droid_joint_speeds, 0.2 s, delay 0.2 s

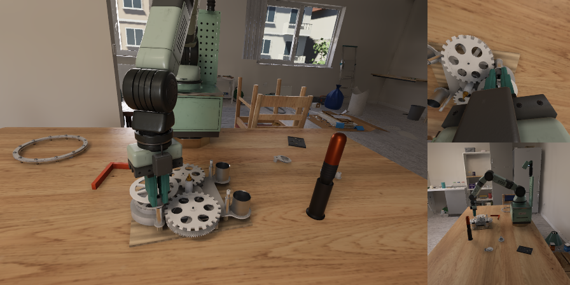R joints -1 55 -13 89 19 36 -46, 542 -94 860, 2 1 -100, 42 -91 0, 13. Camera 930 -52 1158, -90 16 -40, 15 99 6

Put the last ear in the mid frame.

[0.01, 0.04, 0.01, -0.01, 0.01, -0.03, 0.00, 1.00]
